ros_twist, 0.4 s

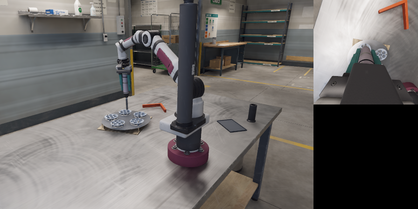R 524 -142 174, 5 -11 -99, -88 -48 0, 33. Camera -425 704 510, 61 -72 -33, -77 -64 -1

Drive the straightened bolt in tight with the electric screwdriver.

twist: {linear: {x: 0.000, y: 0.000, z: 0.000}, angular: {x: 0.00, y: 0.00, z: 0.00}}
gripper: {position: 0.000}
